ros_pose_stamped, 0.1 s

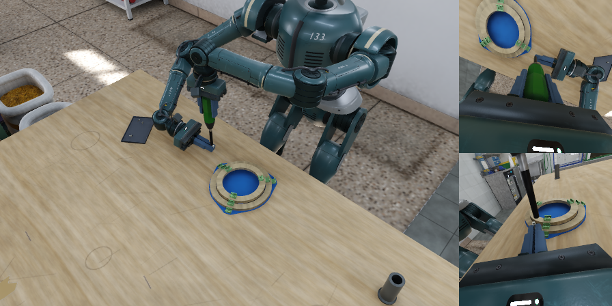R 437 -107 826, -26 94 -22, 96 27 0, 2. L 444 -94 1000, 0 -1 -100, 26 -97 0, 33. Base. Camera 1043 619 1759, -48 -51 -72, -70 71 -3
right_pose: {position: {x: 0.4372, y: -0.1071, z: 0.8256}, orientation: {x: -0.473, y: -0.621, z: -0.378, w: 0.498}}
right_gripper: {position: 0.0017}
left_pose: {position: {x: 0.4441, y: -0.0936, z: 0.9997}, orientation: {x: 0.991, y: 0.131, z: 0.000, w: 0.003}}
left_gripper: {position: 0.0334}
base: {forward: 0.0000, left: 0.0000, turn_left: 0.000}

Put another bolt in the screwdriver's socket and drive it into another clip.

right_pose: {position: {x: 0.4371, y: -0.1070, z: 0.8257}, orientation: {x: -0.473, y: -0.621, z: -0.378, w: 0.498}}
right_gripper: {position: 0.0003}
left_pose: {position: {x: 0.4389, y: -0.0939, z: 0.9973}, orientation: {x: 0.991, y: 0.132, z: 0.000, w: 0.003}}
left_gripper: {position: 0.0000}
